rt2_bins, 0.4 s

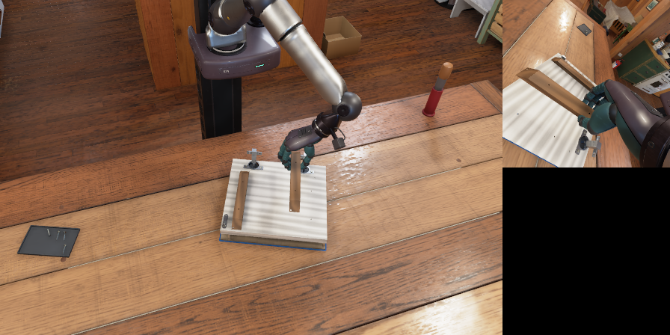R 581 59 153, 2 -1 -100, -31 -95 0, 21, tips 15 30 123, 21 66 125, 4 67 124, -13 66 122, -28 65 109. Base. Camera 1362 -338 1087, -64 21 -74, 31 95 1

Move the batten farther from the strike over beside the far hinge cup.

0 150 154 97 126 126 127 238 128 128 128 128 128 128 128 128 128 128 128 128 128 128 128 128 128 128
